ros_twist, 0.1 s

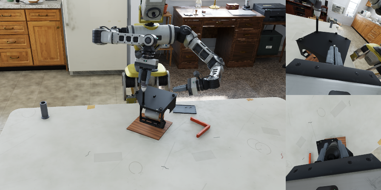R 529 -124 333, 27 -18 -95, -53 -85 1, 30. L 475 65 245, -29 -91 -30, -96 29 5, 2. Base. Camera 1886 -377 1037, -85 16 -49, 17 99 3

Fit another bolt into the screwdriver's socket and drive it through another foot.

right_twist: {linear: {x: 0.000, y: 0.000, z: 0.000}, angular: {x: 0.00, y: 0.00, z: 0.00}}
right_gripper: {position: 0.000}
left_twist: {linear: {x: 0.003, y: 0.005, z: -0.008}, angular: {x: -0.05, y: -0.02, z: 0.05}}
left_gripper: {position: 0.000}
cmd_vel: {linear: {x: 0.000, y: 0.000}, angular: {z: 0.00}}
